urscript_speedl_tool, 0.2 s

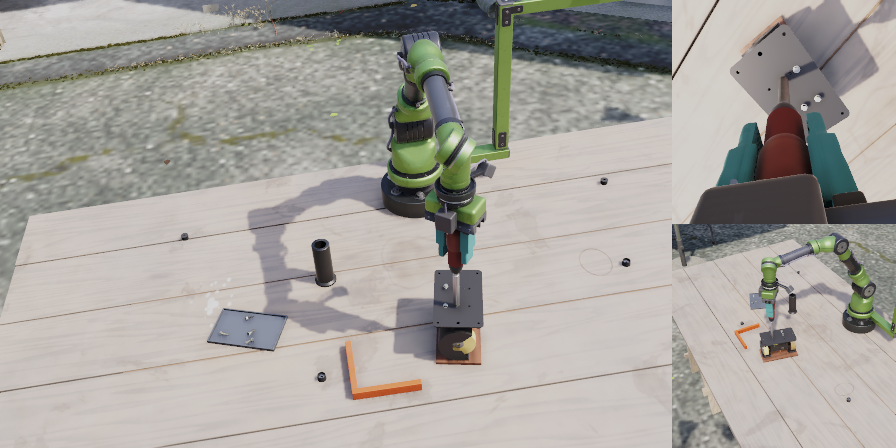R 114 966 1057, 0 100 -1, -83 0 56, 35. Camera 1210, -7 64 77, 99 11 0

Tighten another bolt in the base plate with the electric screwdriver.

speedl(in_tool([0.000, 0.000, 0.000, 0.00, 0.00, 0.00]), a=5)
rq_move(188)
